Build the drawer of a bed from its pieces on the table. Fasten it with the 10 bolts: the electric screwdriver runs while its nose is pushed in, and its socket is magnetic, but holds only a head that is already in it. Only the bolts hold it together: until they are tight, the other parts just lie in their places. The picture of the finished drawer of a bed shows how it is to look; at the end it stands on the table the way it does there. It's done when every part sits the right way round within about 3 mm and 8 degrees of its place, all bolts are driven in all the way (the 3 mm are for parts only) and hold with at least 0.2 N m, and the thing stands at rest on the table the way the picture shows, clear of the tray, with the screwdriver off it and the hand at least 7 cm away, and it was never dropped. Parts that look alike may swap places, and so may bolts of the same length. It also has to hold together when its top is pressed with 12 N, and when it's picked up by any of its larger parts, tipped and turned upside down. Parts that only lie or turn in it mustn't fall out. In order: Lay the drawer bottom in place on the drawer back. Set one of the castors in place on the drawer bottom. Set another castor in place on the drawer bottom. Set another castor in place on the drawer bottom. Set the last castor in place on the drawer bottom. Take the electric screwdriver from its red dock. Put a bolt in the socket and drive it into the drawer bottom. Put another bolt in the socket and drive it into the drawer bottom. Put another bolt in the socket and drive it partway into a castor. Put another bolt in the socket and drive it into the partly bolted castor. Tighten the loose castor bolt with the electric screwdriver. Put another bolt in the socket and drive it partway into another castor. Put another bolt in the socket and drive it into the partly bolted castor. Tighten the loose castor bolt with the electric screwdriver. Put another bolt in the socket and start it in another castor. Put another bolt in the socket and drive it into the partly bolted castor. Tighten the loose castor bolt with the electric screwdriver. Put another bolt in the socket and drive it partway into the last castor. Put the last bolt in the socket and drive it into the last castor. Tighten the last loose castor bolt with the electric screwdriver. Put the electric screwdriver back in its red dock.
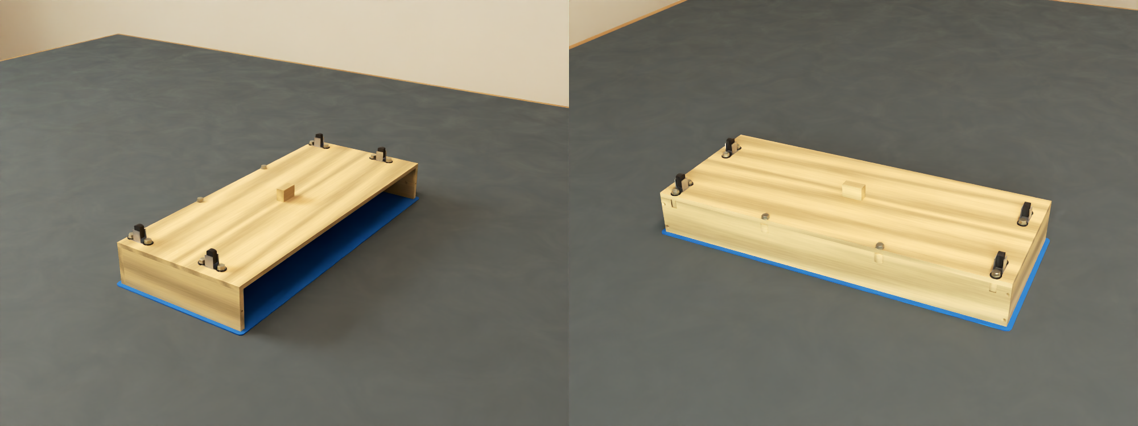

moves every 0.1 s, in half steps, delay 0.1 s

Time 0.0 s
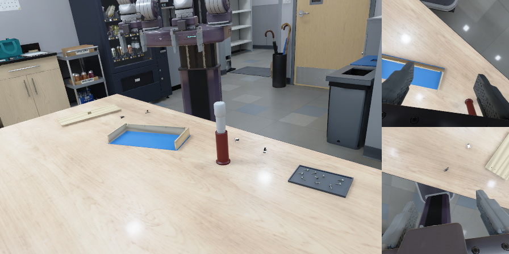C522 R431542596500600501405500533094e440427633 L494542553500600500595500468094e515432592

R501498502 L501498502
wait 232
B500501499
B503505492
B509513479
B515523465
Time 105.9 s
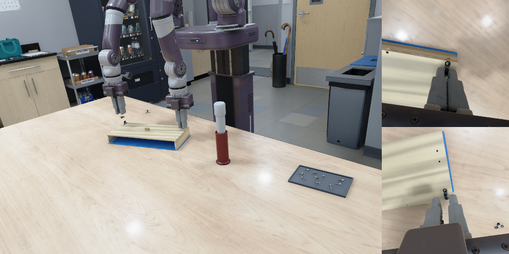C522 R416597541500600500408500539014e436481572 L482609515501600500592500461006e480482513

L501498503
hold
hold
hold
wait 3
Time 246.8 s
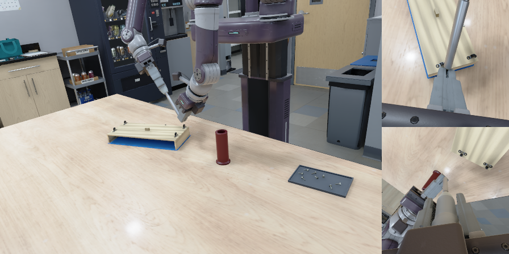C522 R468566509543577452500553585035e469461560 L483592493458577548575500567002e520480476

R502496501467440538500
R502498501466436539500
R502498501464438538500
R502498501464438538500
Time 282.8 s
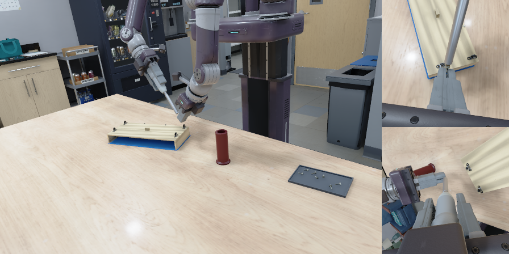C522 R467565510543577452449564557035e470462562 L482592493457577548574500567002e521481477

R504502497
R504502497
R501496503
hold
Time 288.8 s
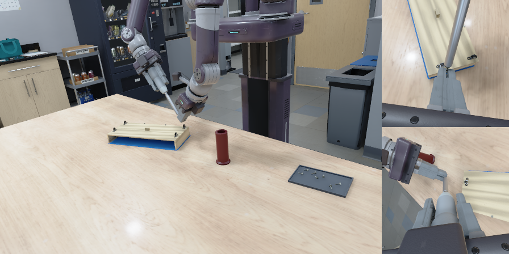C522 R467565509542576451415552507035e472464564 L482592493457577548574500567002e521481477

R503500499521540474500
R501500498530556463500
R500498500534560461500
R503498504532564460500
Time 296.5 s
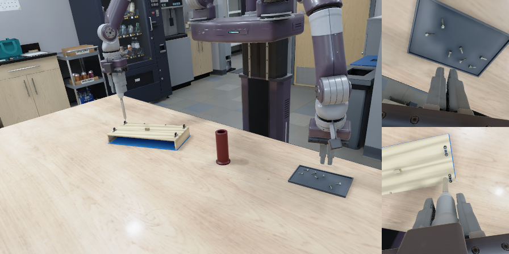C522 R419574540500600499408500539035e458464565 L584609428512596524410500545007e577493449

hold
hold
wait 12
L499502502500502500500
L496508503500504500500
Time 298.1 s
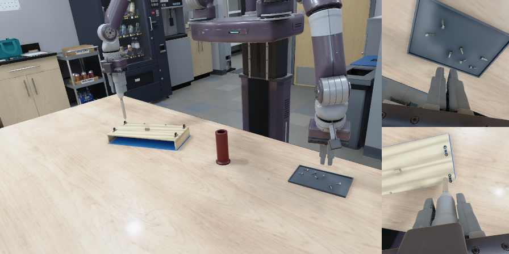C522 R419574540500600499408501539035e458464565 L584610428512596523411500545007e577493449

L496518503499506502500
L498526504499508502500
L500526504500506500500
L498520504498504499500
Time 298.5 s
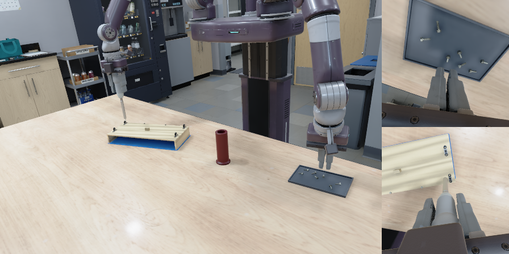C522 R419574540500600499408501539035e458464565 L584614428512597523413499549007e576498449

L496516503
L497512501
L498508499
L500504500
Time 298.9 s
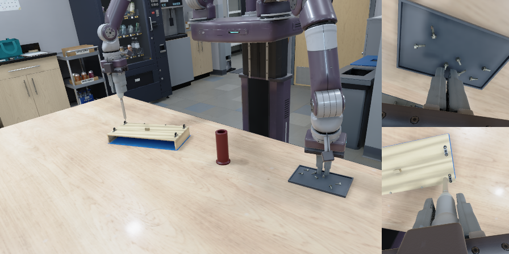C522 R419574540500600499408501539035e458464565 L583618429513597522414500550007e576502450

L499502502
hold
L501498503
hold
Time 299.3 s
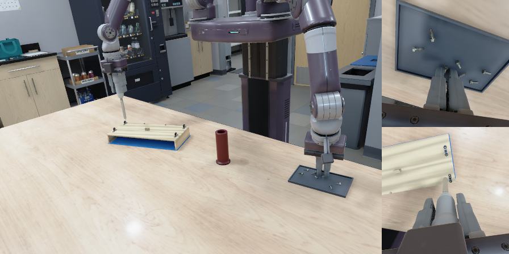C522 R419574540500600499408501539035e458464565 L583619428513597522414500550007e575503450

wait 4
L501498503500500500493
hold
hold
L499498502
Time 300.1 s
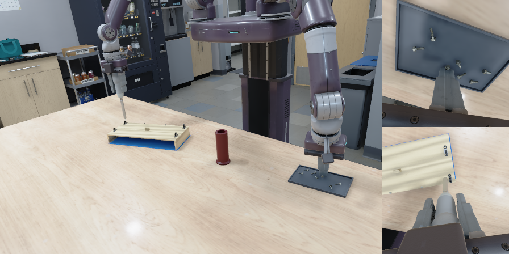C522 R419574540500600499408501539035e458464565 L583619428513597522414500550000e576503450

hold
hold
hold
hold
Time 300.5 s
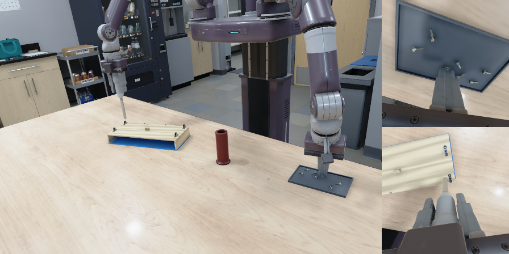C522 R419574540500600499408501539035e458464565 L583619428513597522414500550000e575503450

hold
hold
hold
hold
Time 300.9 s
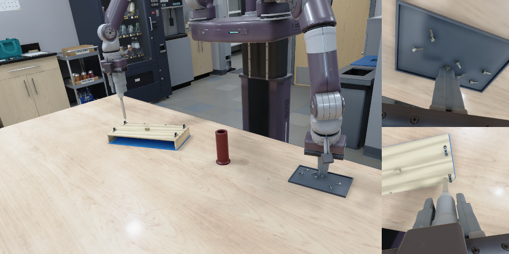C522 R419574540500600499408501539035e458464565 L583619428513597522414500550000e575503450

L501498503500500500514
L501498503500500500510
hold
hold
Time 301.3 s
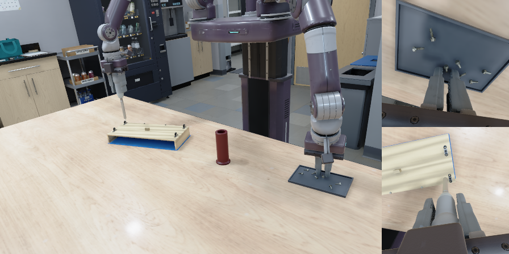C522 R419574540500600499408501539035e458464565 L583619428513597522414500550010e575503450

hold
L499494502
L499488502
L497478501
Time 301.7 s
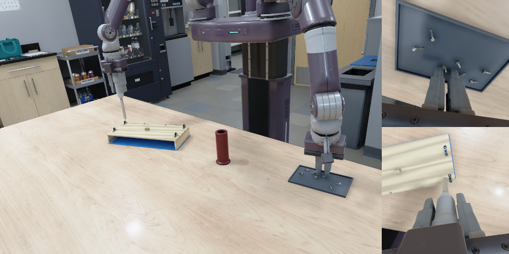C522 R419574540500600499408501539035e458464565 L583619428513597522414500550010e575503450

L498470499500500500503
L499466502
L501468503499500502496
L502476501
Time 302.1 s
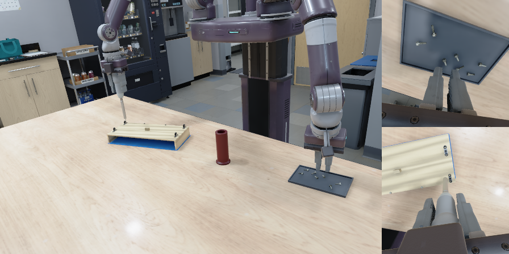C522 R419574540500600499408501539035e458464565 L582613428513597522414500550013e575497449

L504484502
hold
hold
hold
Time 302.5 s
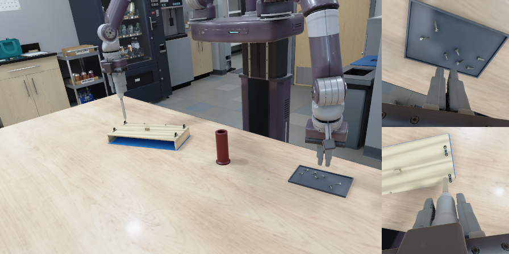C522 R419574540500600499408501539035e458464565 L583610428512597522414500550008e576494449

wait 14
L501500503500498500500
L499506506500494500500
L501514507501490498500
L503524508501486498500
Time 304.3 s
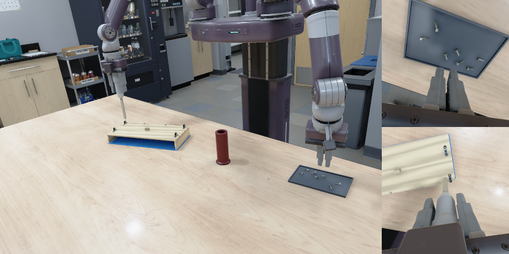C522 R419574540500600499408501539035e458464565 L583611428512597522413500548008e576494449

L503524508500486500500
L502518505498490499500
L501514503
L498512504
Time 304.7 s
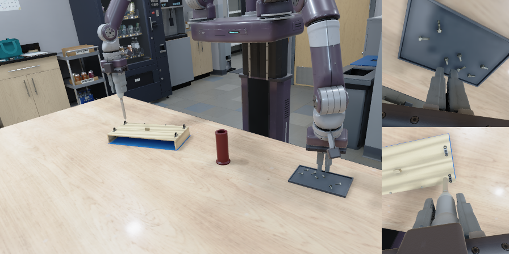C522 R419574540500600499408500539035e458464565 L583616429511596524408500540008e577500449

L499508502
L500504500
L502502501
hold
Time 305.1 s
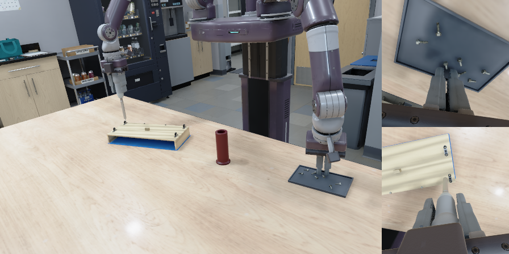C522 R419574540500600499408501539035e458464565 L583618429511597524408501540008e576502450

hold
hold
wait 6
L499500502
hold
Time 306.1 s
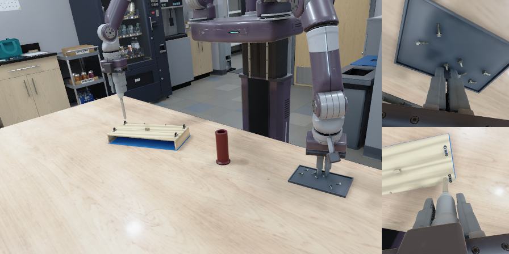C522 R419574540500600499408501539035e458464565 L583619429511597524408501540008e577503450

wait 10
L501498503
L501500503
hold
L502500501
hold
hold
hold
hold
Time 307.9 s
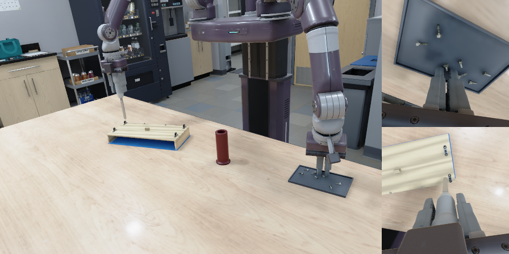C522 R419574540500600499408501539035e458464565 L583619429511597524408500540008e577503450

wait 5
L501498503
hold
hold
L501498503500500500492
hold
hold
hold
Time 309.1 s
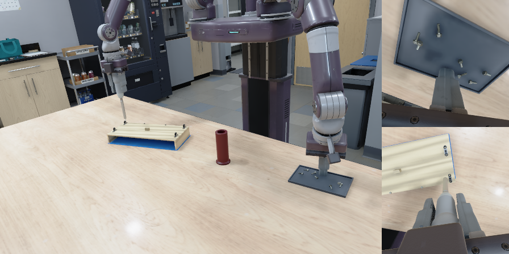C522 R419574540500600499408501539035e458464565 L583619429511597524408500540000e577503450

hold
hold
hold
hold
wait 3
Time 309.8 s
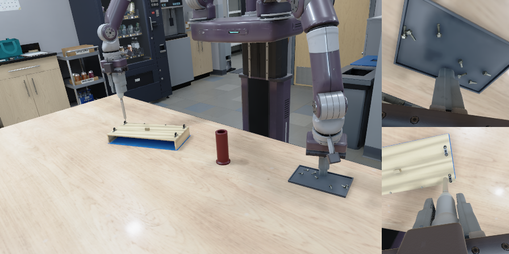C522 R419574540500600499408501539035e458464565 L583619429511597524408500540000e577503450

L500498500500500500514
L499498502500500500510
hold
L501498503
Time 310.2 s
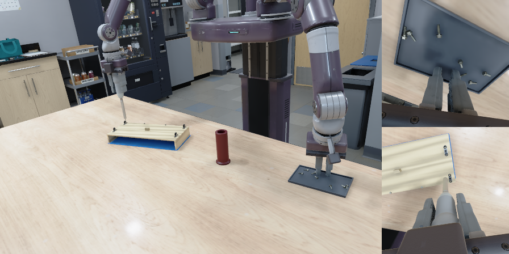C522 R419574540500600499408501539035e458464565 L583619429511596524408500540014e577503450

L501496503
L501490503
L499480502
L496466505
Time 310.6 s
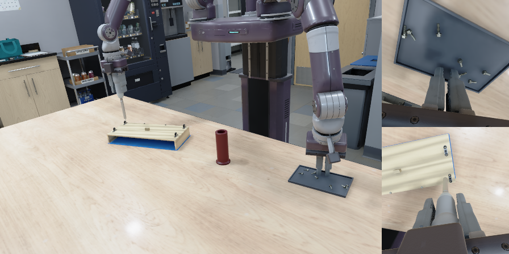C522 R419574540500600499408501539035e458464565 L583618429511597524408500540010e577502450

L494452508500500500503
L492438512502502501500
L490436511501508503496
L492446512501520507500
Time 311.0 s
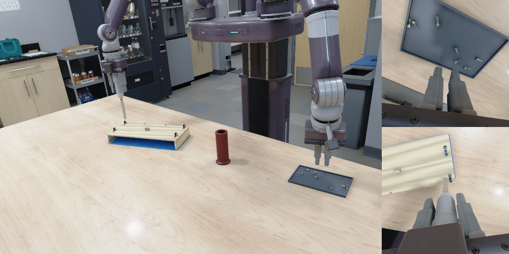C522 R419574540500600499408500539035e458464565 L582609430511597524409500540013e576492449

L495464511504534511500
L495480506507548514500
L496490505507558519500
L496496503504562520500
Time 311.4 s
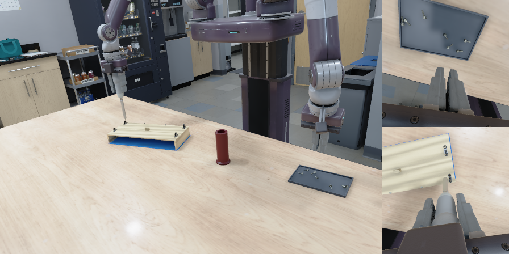C522 R419574540500600499408501539035e458464565 L580601432509597523422493562008e575483449

L496498503504562520500
L496498503504564520500
L498498504504566520500
L499498506501566521500
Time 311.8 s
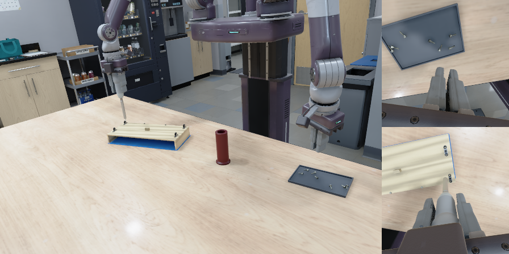C522 R419574540500600499408501539035e458464565 L579600432506597523461481590008e576482450

L497498505501564521500
L496498505502564519500
L496500503500566518500
L496500503500566520500
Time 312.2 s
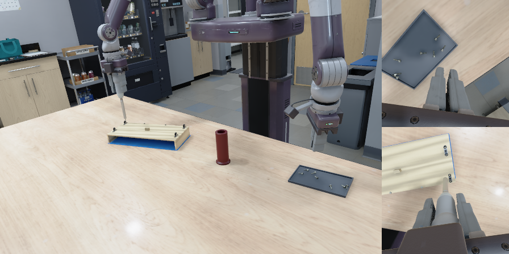C522 R419574540500600499408501539035e458464565 L579600432503597522512477597008e577482450

L496498503500566520500
L496496503498566519500
L497498505498564519500
L497498505498564519500
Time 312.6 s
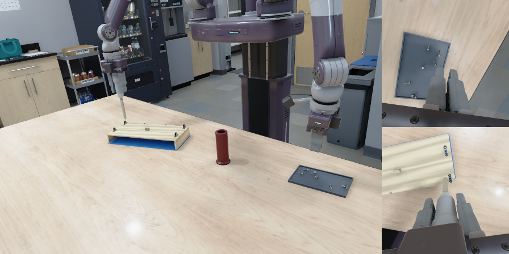C522 R419574540500600499408501539035e458464565 L578601433499598521561483578008e578481450

L497498505498564519500
L497498505497562516500
L496498503497562516500
L496496503496562518500
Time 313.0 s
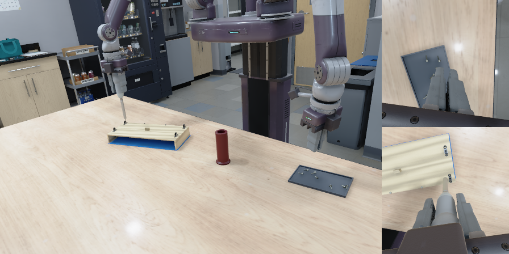C522 R419574540500600499408501539035e458464565 L577601433496598521591495540008e579481450

L496498503494564517500
L496498503494566517500
L496498503494566517500
L496498503493566519500
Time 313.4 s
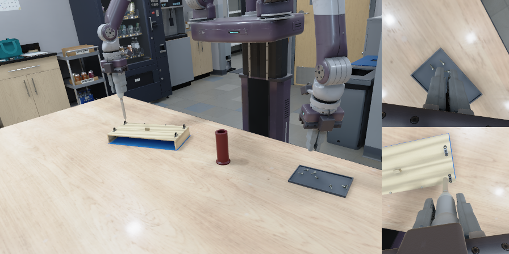C522 R419574540500600499408501539035e458464565 L576601433493598520599509493008e579481450

L496498503492564518500e505498494
Re502504501 L497498505492564516500
L497498505491566515500
L497498505490566517500
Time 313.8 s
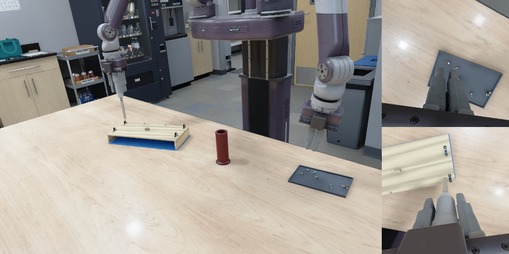C522 R419574540500600499408500539035e458464565 L575601433490598519582519446008e580480450

L496494503490564517500
L497498505491564515500
L497498505491566515500
L498498504488566516500
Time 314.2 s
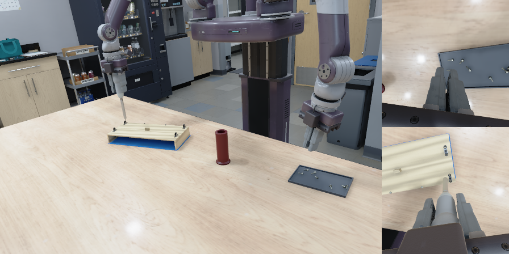C522 R419574540500600499408501539035e459464566 L575601434486597518542522412008e581480450

L498498504488566516500
L496498505488564516500
L496498505486564516500
L496496505486564516500
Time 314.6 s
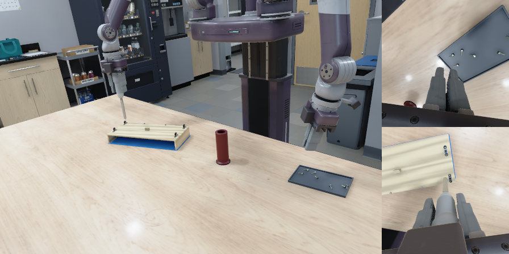C522 R419574540500600499408501539035e459464566 L574601434483597517492516402008e582480451

L496500505487560514500
L493512506489550510500
L491522509491536509500
L489528510495522506500
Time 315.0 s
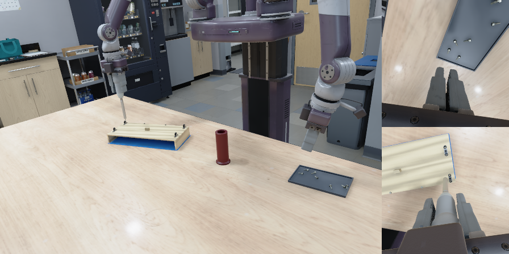C522 R419574540500600499408501539035e459464566 L572602435480597516449504414008e582482451

L489528510496510503500
L492524507
L497514505
L498504504
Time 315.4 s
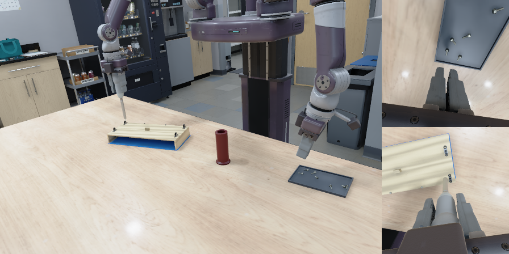C522 R419574540500600499408501539035e459464566 L570608437479597516440500420008e581487451

hold
L501498503
hold
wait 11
L501502503
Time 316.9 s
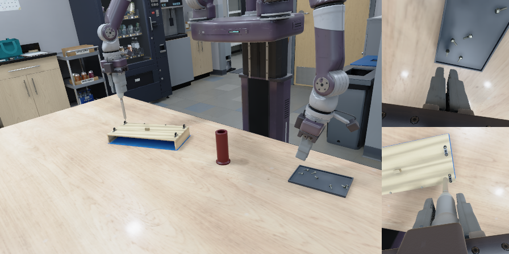C522 R419574540500600499408501539035e459464566 L570609437479597516440500420008e581488451

L503510504
L502518505
L499524506
L500526504498498499500e499524493
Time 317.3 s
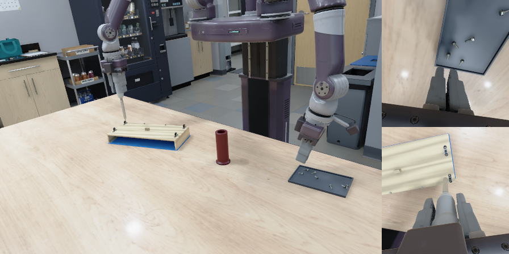C522 R419574540500600499408501539035e459464566 L570612437479597516440500420008e581490451

L503522504
L504518502
L504512500500500500500
L503508499
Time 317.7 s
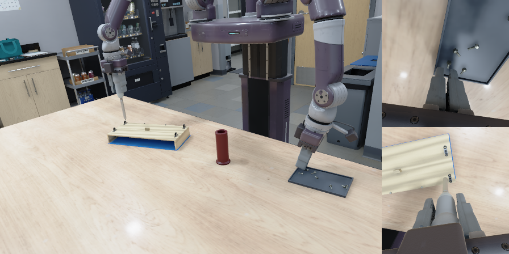C522 R419574540500600499408501539035e459465566 L571618437479597515441500419008e581495450

L500506500
L500504500
hold
L501498503
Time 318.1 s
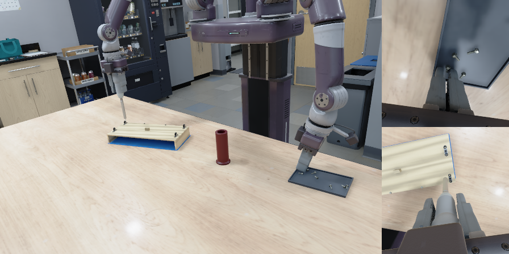C522 R419574540500600499408501539035e459465566 L571619437479597515441500419008e582497450

hold
hold
hold
hold
hold
hold
L501500503
hold
hold
hold
L501500503
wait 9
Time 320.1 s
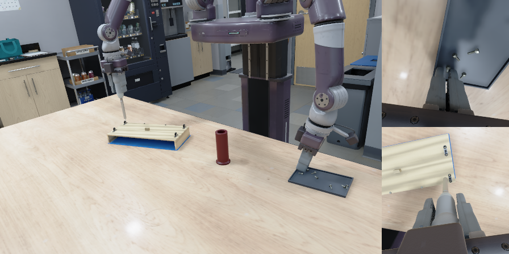C522 R419574540500600499408501539035e459465566 L571619437479597515441500419008e582498450

hold
L501498503500500500492
hold
hold
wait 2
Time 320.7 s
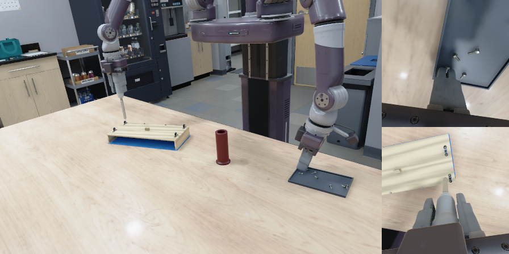C522 R419574540500600499408501539035e459465566 L571619437479597515441500419002e582497450

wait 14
L499494502
L499486502
L498474504
L497460507
